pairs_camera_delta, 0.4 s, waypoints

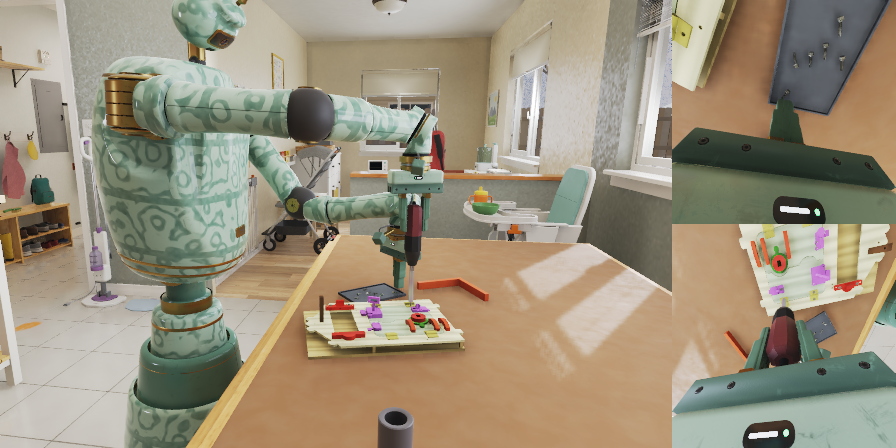R 170 3 965, 0 98 19, -99 2 -11, 34. L 163 153 1140, -1 98 20, -50 -18 85, 0. Base. Camera 410, 0 -98 -20

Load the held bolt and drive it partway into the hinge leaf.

R: position x=+1 y=+1 z=-1 grip=-10 | L: position x=+0 y=+0 z=+0
